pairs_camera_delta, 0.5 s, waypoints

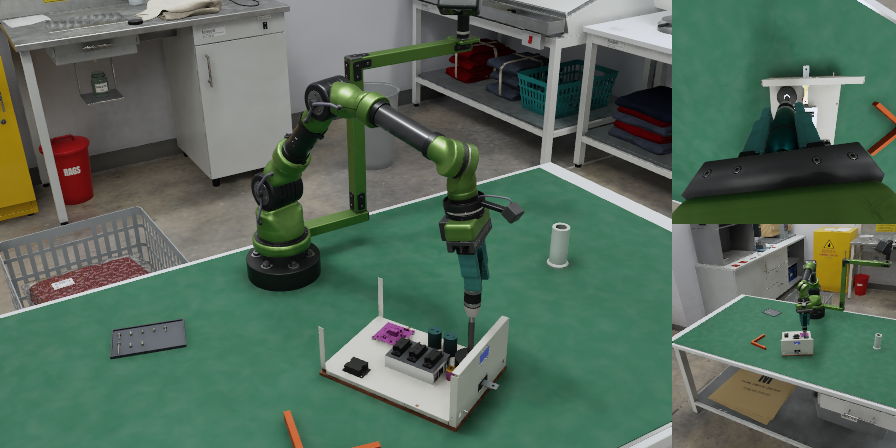R 243 93 1316, 21 90 37, -45 43 -78, 31. Camera 905, -4 -89 -46

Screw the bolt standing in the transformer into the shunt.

position x=+1 y=+5 z=+3 grip=-31
